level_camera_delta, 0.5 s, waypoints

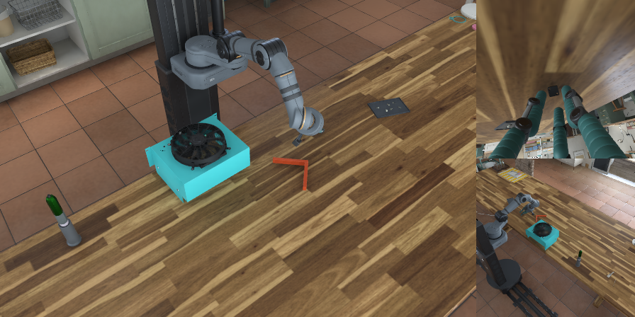R 275 1177 1292, 35 70 62, -93 36 13, 30. Base. Camera 1205, -3 72 69, 100 4 0

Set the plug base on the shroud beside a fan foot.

R503504503499501500470 B500500500
